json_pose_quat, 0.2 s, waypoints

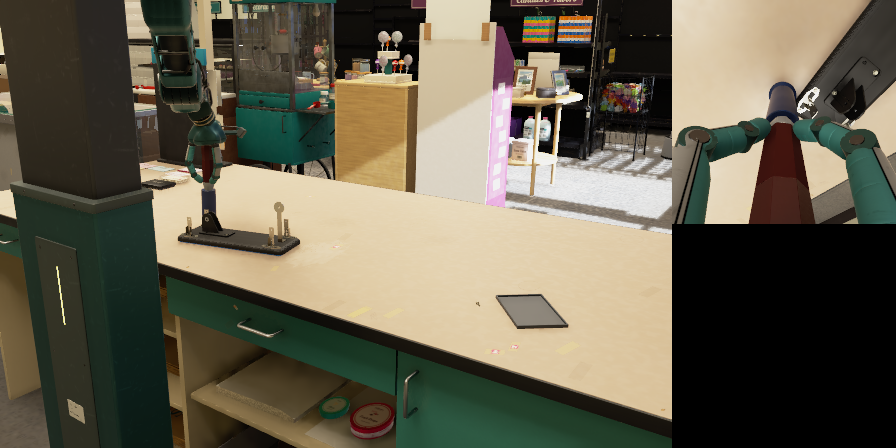R 501 381 146, -1 1 -100, -95 -30 1, 25, tips 0 -22 152, 16 9 152, -19 11 152. Base. Camera -718 -968 543, 76 58 -28, 60 -80 -1
{"arm": {"position": [0.501, 0.381, 0.146], "rotation": [0.002, 0.807, -0.590, -0.007], "gripper": 0.025, "thumb": [0.000, -0.022, 0.152], "index": [0.016, 0.009, 0.152], "middle": [-0.019, 0.011, 0.152]}, "base": [0.000, 0.000, 0.000]}

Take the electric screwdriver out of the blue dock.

{"arm": {"position": [0.516, 0.371, 0.148], "rotation": [0.000, 0.807, -0.591, -0.001], "gripper": 0.006, "thumb": [0.000, 0.001, 0.140], "index": [-0.015, -0.008, 0.129], "middle": [0.012, -0.007, 0.131]}}
